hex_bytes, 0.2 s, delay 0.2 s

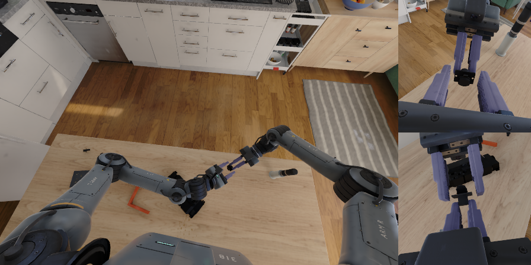R 176 707 98, -79 40 -46, -50 0 87, 14. L 150 689 83, 75 50 44, 50 1 -87, 44. Base. Head 10 68. Camera 865, 0 93 38, 100 0 0

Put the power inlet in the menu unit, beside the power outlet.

800800800800800800FFF7FF7FB8028037F4806F3C800800800800800
